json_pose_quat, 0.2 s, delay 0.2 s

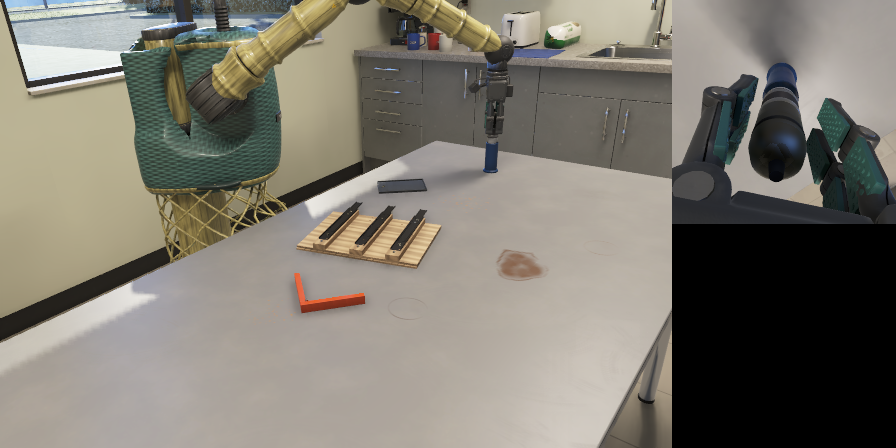R 902 -9 910, -1 0 -100, 5 100 0, 56. Base. Camera 678 -1735 1374, -16 89 -42, 99 15 -6
{"arm": {"position": [0.902, -0.009, 0.910], "rotation": [0.005, -0.025, -1.000, 0.001], "gripper": 0.056}, "base": [0.000, 0.000, 0.000]}

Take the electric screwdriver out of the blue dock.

{"arm": {"position": [0.902, -0.009, 0.909], "rotation": [0.004, -0.025, -1.000, 0.001]}}
